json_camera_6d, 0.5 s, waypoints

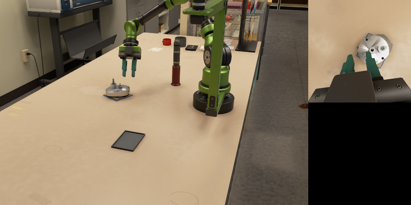R -114 -128 1450, -6 99 -12, -99 -5 11, 30. Camera 576, 0 -91 -41
{"arm": {"position": [-0.114, -0.128, 1.450], "rotation": [-0.102, -0.125, -0.987, -0.993, -0.046, 0.108], "gripper": 0.030}}

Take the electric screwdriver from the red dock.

{"arm": {"position": [-0.114, -0.136, 1.447], "rotation": [-0.102, -0.127, -0.987, -0.993, -0.044, 0.108], "gripper": 0.030}}
